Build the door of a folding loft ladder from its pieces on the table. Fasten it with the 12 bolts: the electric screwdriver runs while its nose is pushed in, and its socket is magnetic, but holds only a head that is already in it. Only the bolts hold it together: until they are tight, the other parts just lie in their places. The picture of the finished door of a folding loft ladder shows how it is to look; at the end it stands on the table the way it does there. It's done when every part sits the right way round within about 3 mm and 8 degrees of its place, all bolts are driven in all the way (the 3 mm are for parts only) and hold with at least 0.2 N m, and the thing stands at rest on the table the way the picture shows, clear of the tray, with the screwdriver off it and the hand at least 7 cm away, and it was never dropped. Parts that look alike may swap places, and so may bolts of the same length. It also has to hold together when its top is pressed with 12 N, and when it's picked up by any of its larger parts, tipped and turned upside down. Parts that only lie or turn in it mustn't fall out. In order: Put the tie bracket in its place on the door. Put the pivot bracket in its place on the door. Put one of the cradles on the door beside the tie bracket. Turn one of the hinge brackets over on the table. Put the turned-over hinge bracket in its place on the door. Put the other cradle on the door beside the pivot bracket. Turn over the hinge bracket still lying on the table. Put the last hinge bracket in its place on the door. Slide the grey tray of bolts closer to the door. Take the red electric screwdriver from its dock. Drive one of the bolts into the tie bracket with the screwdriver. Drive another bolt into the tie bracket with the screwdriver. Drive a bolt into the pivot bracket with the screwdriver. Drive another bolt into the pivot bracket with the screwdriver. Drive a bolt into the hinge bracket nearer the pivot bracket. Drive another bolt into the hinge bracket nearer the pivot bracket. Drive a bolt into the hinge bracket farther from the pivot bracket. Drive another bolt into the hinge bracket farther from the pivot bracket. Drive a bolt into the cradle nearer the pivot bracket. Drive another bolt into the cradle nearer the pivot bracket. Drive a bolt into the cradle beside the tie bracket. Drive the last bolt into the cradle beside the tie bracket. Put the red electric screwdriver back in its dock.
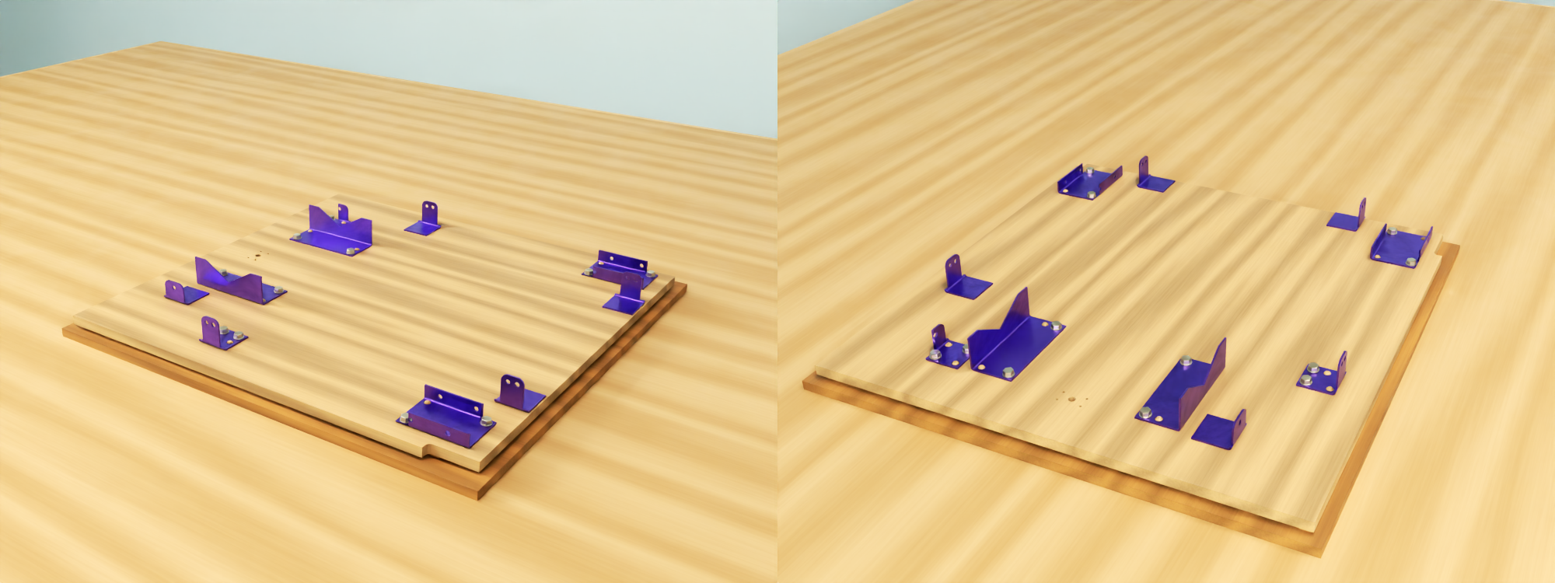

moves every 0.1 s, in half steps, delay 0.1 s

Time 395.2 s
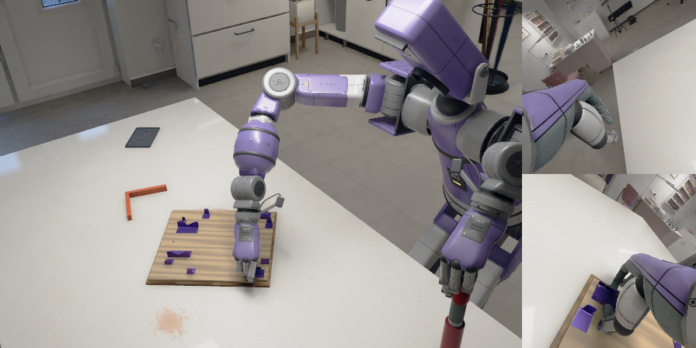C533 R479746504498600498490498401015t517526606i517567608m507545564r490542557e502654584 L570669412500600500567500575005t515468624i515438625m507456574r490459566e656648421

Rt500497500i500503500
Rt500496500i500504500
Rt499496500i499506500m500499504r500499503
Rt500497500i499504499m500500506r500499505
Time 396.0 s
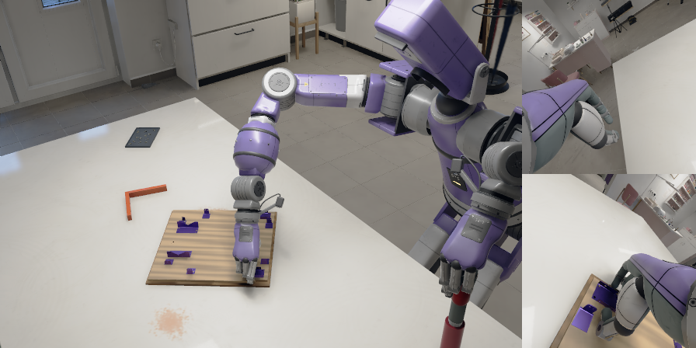C533 R479746504498600498490498401024t516520606i516574607m507544572r490540564e502654584 L570669412500600500567500575005t515468624i515438625m507456574r490459566e656648421

R500476500r500500501
R498454499
R498446499
R500452500
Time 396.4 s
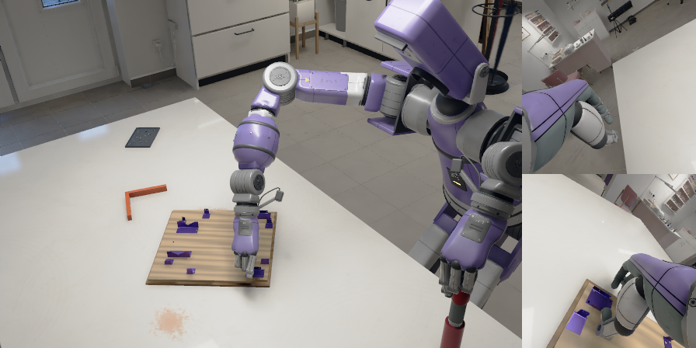C533 R479740503498600498490497401023t517520606i516573607m507543574r490540566e502651585 L570669412500600500567500575005t515468624i515438625m507456574r490459566e656648421

R502468500
hold
hold
hold
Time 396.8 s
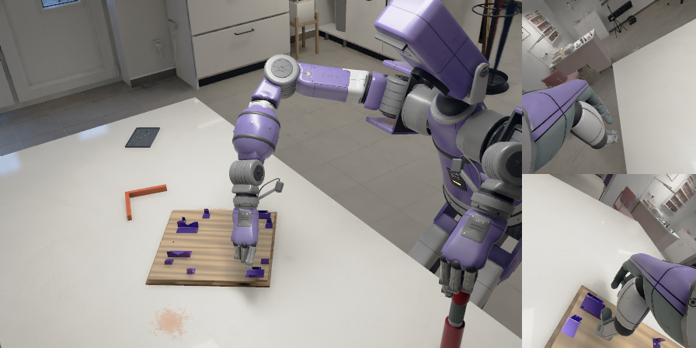C533 R479734504498600498490498401023t517520606i516573607m507543574r490540566e503646586 L570669412500600500567500575005t515468624i515438625m507456574r490459566e656648421

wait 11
R498504500
R498512500
R498526500
R500542500
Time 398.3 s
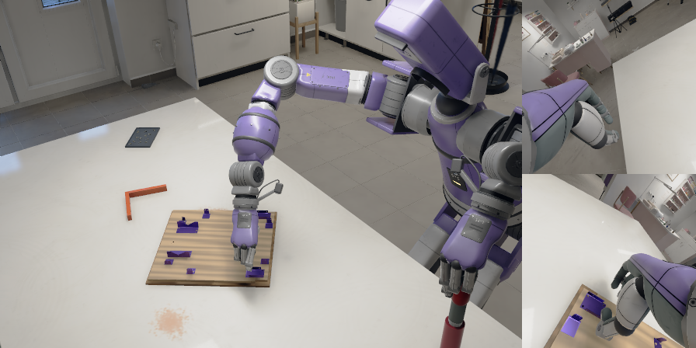C533 R479736503498600498490498401023t517520606i516573607m507543574r490540566e503647586 L570669412500600500567500575005t515468624i515438625m507456574r490459566e656648421

R500546500
R500538502
R500528502
R500516502
